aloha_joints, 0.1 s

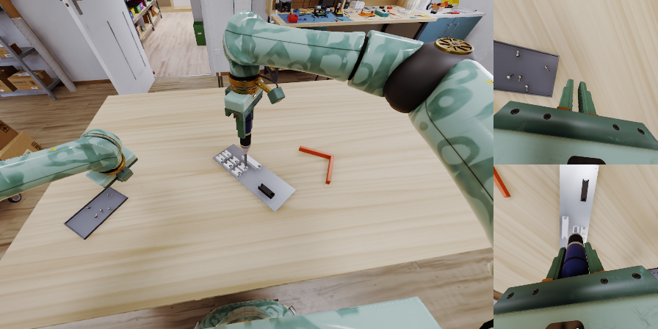R joints 107 15 -92 77 131 -111 41, 562 -51 199, 1 0 -100, -83 55 -1, 33. L joints 84 55 -91 105 77 -98 -37, 552 347 56, 34 33 -88, 81 -58 10, 11. Torso joints 252. Base. Camera 179 -9 520, 62 -8 -78, -12 -99 0
[1.463, 0.961, -1.588, 1.836, 1.351, -1.716, -0.654, 0.10, 1.874, 0.253, -1.602, 1.336, 2.292, -1.933, 0.719, 0.30, 0.252, 0.000, 0.000, 0.000]

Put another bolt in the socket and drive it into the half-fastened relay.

[1.476, 1.007, -1.540, 1.710, 1.621, -1.731, -0.536, 0.10, 1.879, 0.255, -1.602, 1.340, 2.297, -1.935, 0.724, 0.21, 0.252, 0.000, 0.000, 0.000]
